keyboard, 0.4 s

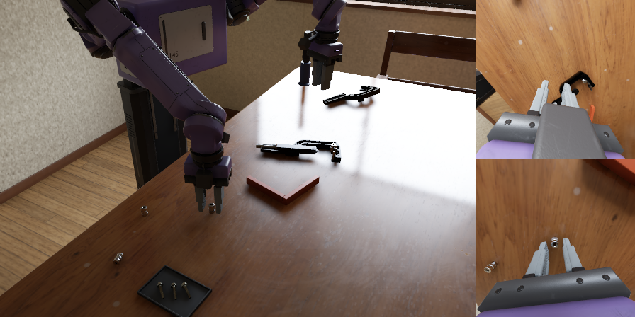R -69 573 721, 1 100 0, 99 -1 -17, 30. L 236 433 1105, 0 100 0, 49 0 -87, 30. Camera 600, -1 53 85, 100 1 0

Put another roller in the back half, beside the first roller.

R> d1 j1
